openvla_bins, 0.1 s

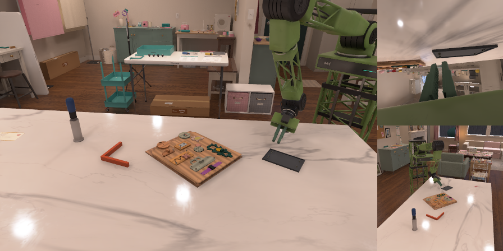R 381 76 1073, -49 79 -36, 85 36 -38, 10. Base. Camera 593, 0 -89 -45

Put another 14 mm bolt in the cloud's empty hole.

125 133 125 128 128 127 25 128 128 128
